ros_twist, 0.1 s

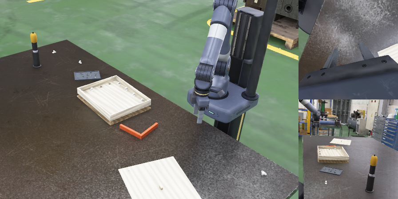R 389 159 124, 0 -1 -100, 58 82 -1, 60. Base. Camera 1514 964 1062, -60 -60 -54, -73 68 5

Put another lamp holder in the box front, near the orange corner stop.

twist: {linear: {x: -0.034, y: 0.231, z: 0.008}, angular: {x: 0.05, y: -0.03, z: 0.72}}
gripper: {position: 0.060}
cmd_vel: {linear: {x: 0.000, y: 0.000}, angular: {z: 0.00}}
